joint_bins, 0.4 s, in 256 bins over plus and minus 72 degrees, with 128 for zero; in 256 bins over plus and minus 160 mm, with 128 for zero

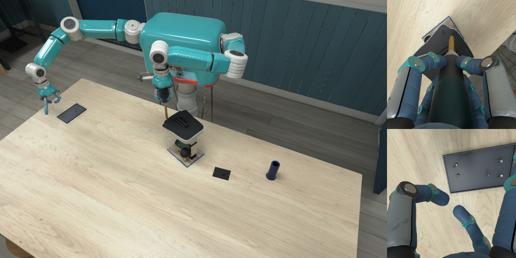R joints 71 88 -97 67 -67 65 59, 425 -645 123, 0 0 -100, -33 94 0, 12, tips 0 -13 111, 92 0 112, 0 12 111, -96 0 109. L joints 102 36 -65 85 -74 101 -36, 448 63 362, -2 -2 -100, -34 -94 2, 22, tips 0 17 123, 17 0 122, 0 -19 123, -19 0 123. Torso joints 440. Base. Camera 1210 449 1079, -64 -22 -74, -31 95 -1

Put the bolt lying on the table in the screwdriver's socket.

128 128 128 128 128 128 128 25 128 128 128 128 128 128 128 128 128 128 128 128 129 128 128 127 129 129 128 15 128 128 128 128 128 128 128 128 128 128 128 128 128 128 128 128
